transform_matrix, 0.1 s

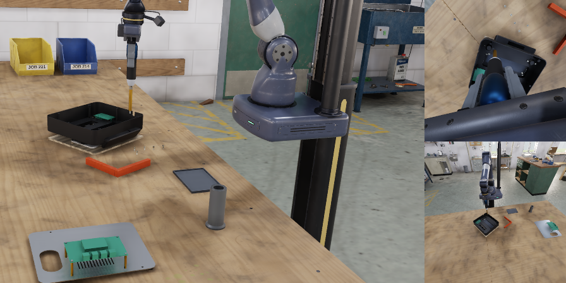R 512 -111 257, 2 0 -100, 34 94 0, 35. Base. Camera 1029 1664 664, -39 -86 -33, -92 39 8
matrix: -0.942 0.336 0.016 0.512 0.336 0.942 -0.002 -0.111 -0.016 0.003 -1.000 0.257; gripper: 0.035
base: 0.000 0.000 0.000

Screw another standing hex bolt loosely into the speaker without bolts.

matrix: -0.942 0.336 0.017 0.515 0.336 0.942 -0.005 -0.120 -0.018 0.001 -1.000 0.257; gripper: 0.000
